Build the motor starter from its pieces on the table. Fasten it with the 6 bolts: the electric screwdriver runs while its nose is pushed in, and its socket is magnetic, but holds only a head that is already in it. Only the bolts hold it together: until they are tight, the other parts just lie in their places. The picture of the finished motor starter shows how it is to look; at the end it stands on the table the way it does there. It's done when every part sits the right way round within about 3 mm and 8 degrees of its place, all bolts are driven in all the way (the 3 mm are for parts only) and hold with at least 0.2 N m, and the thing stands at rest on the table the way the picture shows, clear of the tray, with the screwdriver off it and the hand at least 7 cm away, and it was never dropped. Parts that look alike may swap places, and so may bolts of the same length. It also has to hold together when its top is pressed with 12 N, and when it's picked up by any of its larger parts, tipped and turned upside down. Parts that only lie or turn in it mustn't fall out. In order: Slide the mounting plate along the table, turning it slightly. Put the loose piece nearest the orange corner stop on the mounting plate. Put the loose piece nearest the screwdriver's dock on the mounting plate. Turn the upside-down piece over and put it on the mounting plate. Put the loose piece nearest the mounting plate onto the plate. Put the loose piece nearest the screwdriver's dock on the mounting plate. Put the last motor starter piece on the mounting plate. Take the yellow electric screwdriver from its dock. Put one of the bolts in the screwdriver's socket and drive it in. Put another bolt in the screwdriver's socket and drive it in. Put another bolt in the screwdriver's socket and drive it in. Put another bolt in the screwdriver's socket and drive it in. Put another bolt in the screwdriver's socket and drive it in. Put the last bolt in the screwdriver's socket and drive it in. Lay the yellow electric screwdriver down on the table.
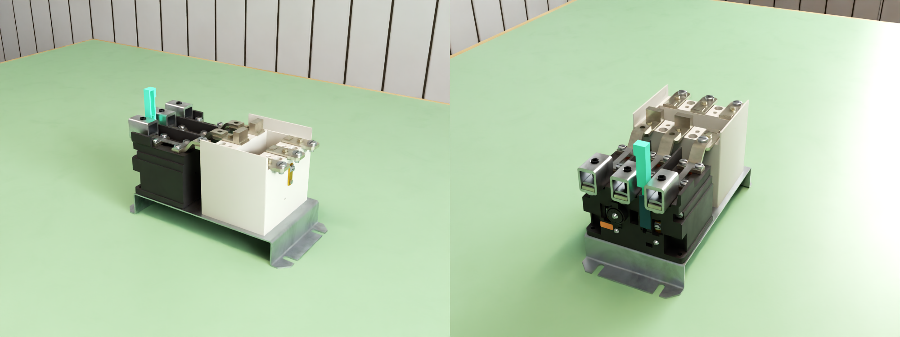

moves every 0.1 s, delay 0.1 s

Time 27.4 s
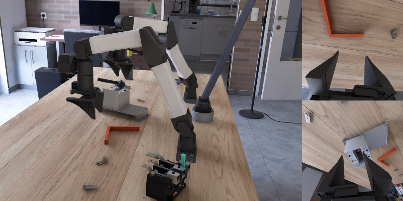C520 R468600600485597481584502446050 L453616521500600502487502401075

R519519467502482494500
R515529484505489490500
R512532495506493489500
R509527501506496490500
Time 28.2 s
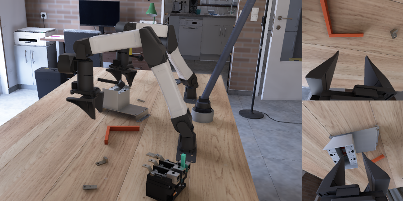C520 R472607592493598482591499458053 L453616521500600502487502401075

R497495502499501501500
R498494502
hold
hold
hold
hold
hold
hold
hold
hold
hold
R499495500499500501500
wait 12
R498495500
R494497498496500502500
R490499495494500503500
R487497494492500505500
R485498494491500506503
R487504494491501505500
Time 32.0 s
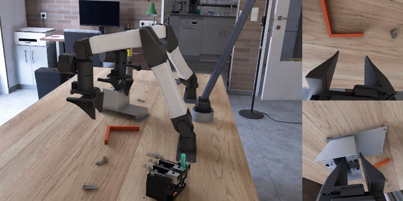C520 R469618591491598480590499457041 L453616521500600502487502401075

R500500493
R499500495498500501500
R498500498499500500500
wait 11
R498500497499500500460
hold
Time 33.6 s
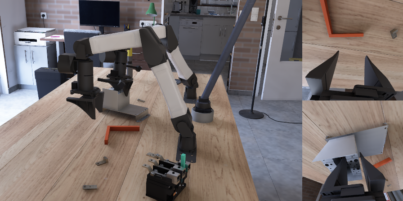C520 R469619591491598480590499457041 L453616521500600502487502401075

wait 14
R497495497499500502500
R495484496497500504500
R494478496
R494481497
R494481496498501503500
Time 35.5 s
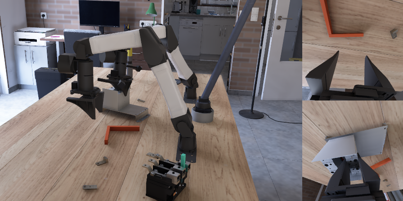C520 R469618591491598480590499457027 L453616521500600502487502401075

R494475495497504504500
R495466492495507506500
R501454487492510510500
R509447482490512513500
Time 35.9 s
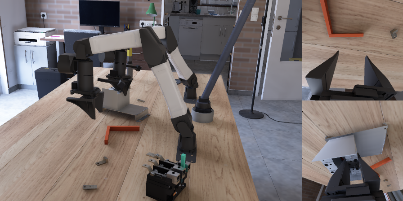C520 R469618590492598481590499456027 L453616521500600502487502401075

R518448480490514512500
R528450479490515511500
R533451479490516510500
R532452480490518510500
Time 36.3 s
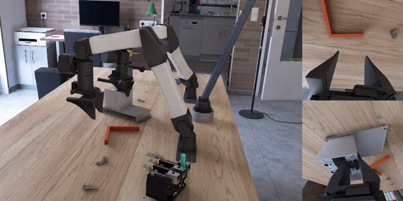C520 R476617586491598481585497447027 L453616521500600502487502401075

R527454481489519511500
R522456481489520512500
R521458481490521512500
R521459481490521512500
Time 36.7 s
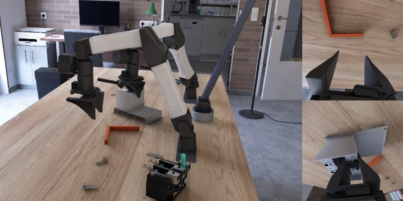C520 R487616582493598481578494438027 L453616521500600502487502401075

R522459480490520511500
R523459480490519510500
R522459481490518510500
R520459484490516510500
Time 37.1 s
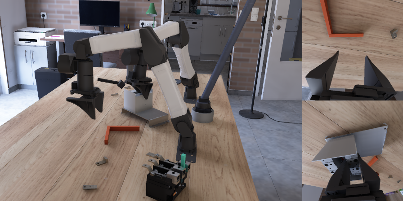C520 R496616577491598483568494427027 L453616521500600502487502401075

R517460490491513509500
R512461495492510509500
R506462499493508509500
R501463501
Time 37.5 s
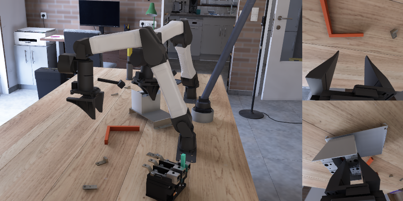C520 R504615573491598484560493421027 L453616521500600502487502401075

R498464503
hold
hold
hold
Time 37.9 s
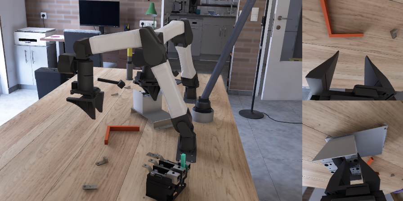C520 R506615573490598485557493418027 L453616521500600502487502401075

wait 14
R495462500492502510500
R492460495489502512500
R490459491487502514500
R491464491
R492469492488501513500
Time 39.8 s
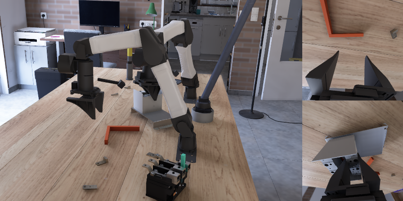C520 R505615573489598484557493418027 L453616521500600502487502401075

R493471493490501512500
R493470494
hold
hold
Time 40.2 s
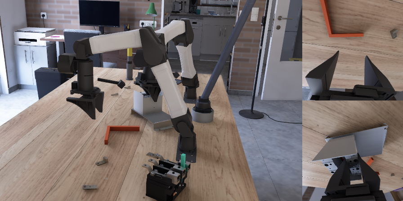C520 R506616573488598483557493418027 L453616521500600502487502401075

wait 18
R492468495492501510500
R493478494496501508500
R493487493499501506500
R493488493500502505500
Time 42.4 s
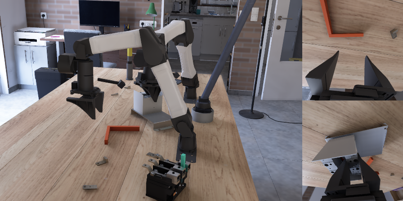C520 R506617572488598483557493418027 L453616521500600502487502401075

R493488493499502505500
R492486493
R492486494
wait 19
R493486494498501505500
R496489497498501504500
R498491499498500502515
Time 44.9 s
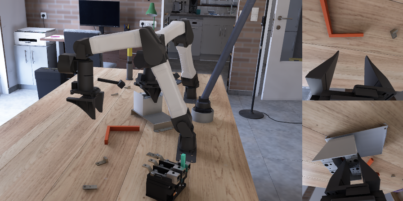C520 R506618572488598485557494418027 L453616521500600502487502401075

R499491499498500502512
hold
hold
hold
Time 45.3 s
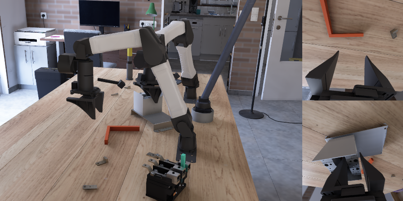C520 R506618572488598485557494418039 L453616521500600502487502401075

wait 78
R499486500497500503500 L499498494499503502500
R499475500494500504500 L496495485497507505500
R499469500493500505500 L497496473495514506500
R499466500492500506500 L500499461494520504500
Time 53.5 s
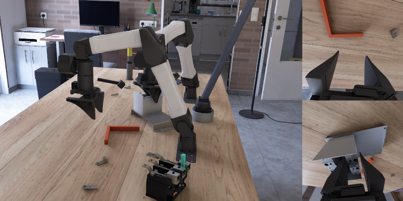C520 R506616572487598483557493418039 L452616520500600502483502401075

R500468500 L505501447493526503500
R501472502494500504500 L509503436493531501500
R503474503 L513505430492536500494
R504471503 L515506428492539498500
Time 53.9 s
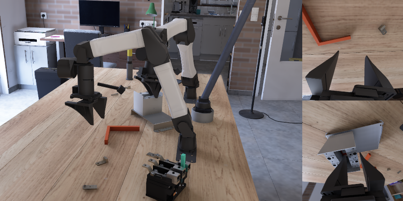C520 R506611572485597479557491419039 L455618508501600498467499406074

R499466506496501504500 L516507429492540498486
R488460509494502506500 L515508433493539498500
R474460516493505508500 L516517440495534496485
R459465525492508509500 L515530451497527493500
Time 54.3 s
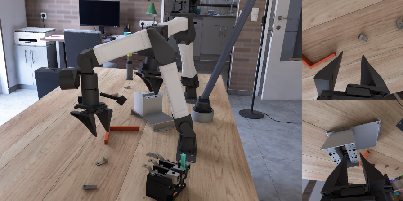C520 R505606572483596477557491418039 L462622489506600493440498420044

R446470535493512510500 L512536465499520493488
R441473542493514511500 L507533479
R442474544494514511500 L502527488500509497500
R445475545494513512500 L499521493
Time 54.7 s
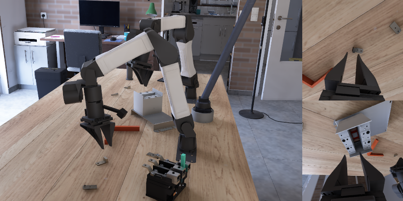C520 R489600584473593476544490411039 L467630480512599492427504432028

R449479547495513511500 L498516494
R453483550495514510500 L499512495
R457488552496514508500
R462494553496513506500
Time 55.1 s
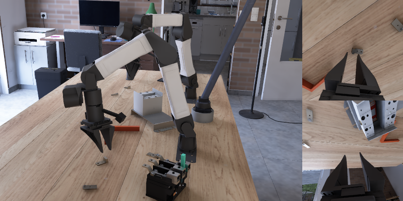C520 R475597599463590478530490405039 L466632480511599492425503434028

R466502553497513503500
R469511554499512501500
R472521556501512498500
R475532557502512495500
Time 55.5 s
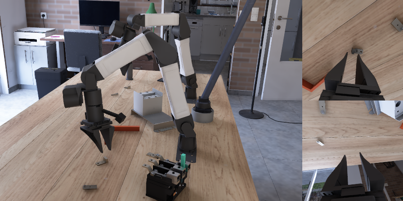C520 R466599617460591486514491401039 L466632480511599492425503434028

R479538559503512493500
R482539559502512493500
R486537560502512493500
R490533561501512494500
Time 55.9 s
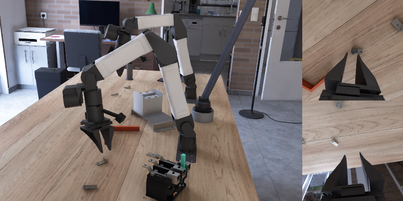C520 R462606634464593494500494400039 L466632480511599492425503434028

R493530562500512495500
R497530561500511495500
R501531561499512494500
R504532560499512494500
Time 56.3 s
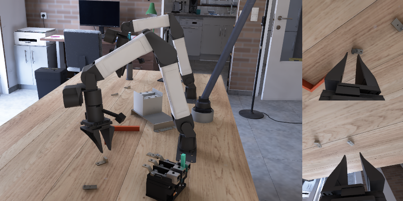C520 R461613656469595502482496402039 L466632480511599492425503434028

R507531559499513494500
R510531560499513495500
R512530559499514496500
R513530559499514497500
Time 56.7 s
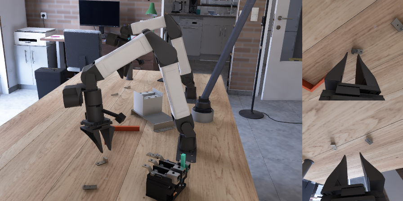C520 R465620675474596507466498406039 L466632480511599492425503434028

R513531552499513497500
R511535540499510497500
R509536526499506497500
R506535513498503497500
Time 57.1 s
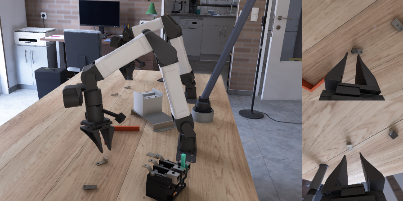C520 R469625688478597510454499411039 L466632480511599492425503434028

R503530505
R500523502499499499500
R498517501
hold
